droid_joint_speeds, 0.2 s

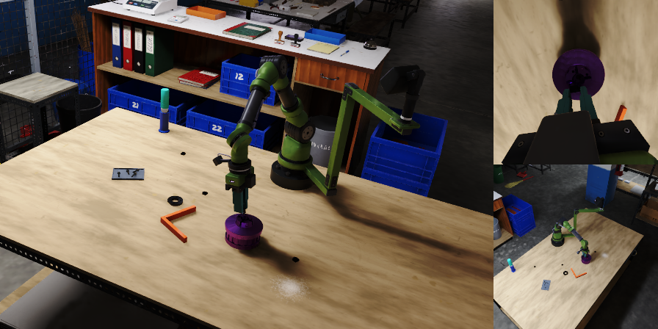R joints -15 31 29 97 -26 65 -102, 331 290 109, -9 10 -99, 76 64 0, 19. Camera 853 1462 948, -36 -80 -47, -93 36 10

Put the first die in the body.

[0.40, 0.06, 0.26, 0.12, 0.50, -0.13, -0.45, 0.83]
